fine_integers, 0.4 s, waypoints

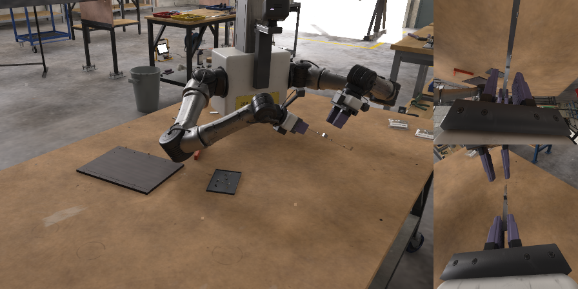R 500 -52 189, 0 87 -50, 100 0 1, 10. L 496 88 188, -1 -48 -88, 100 -8 3, 29. Base. Camera 1528 -790 705, -83 35 -43, 38 93 2
49971,-5157,18943,-15822,-15875,-9206,982,49604,8751,18783,20249,18509,-4794,2884,0,0,0

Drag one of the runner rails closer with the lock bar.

51266,-8131,19423,-16634,-16150,-9827,0,47160,12594,17375,23403,15696,-4099,2884,-5,2,1
